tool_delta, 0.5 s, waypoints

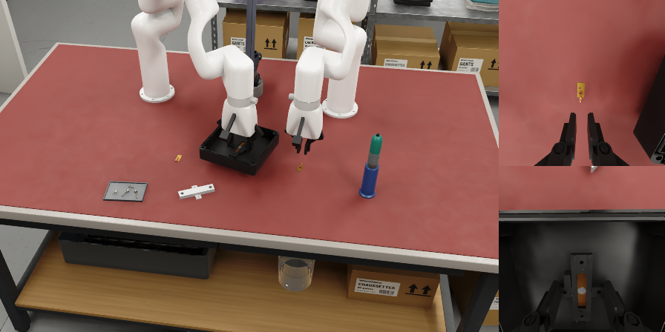R -29 1046 1353, -2 100 -2, -90 -1 44, 58. L 163 1039 1331, 0 100 0, -95 0 31, 15. Camera 1869, 0 64 76, 100 0 0

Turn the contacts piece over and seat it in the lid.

R503501501500500500490 L500500500500500500500
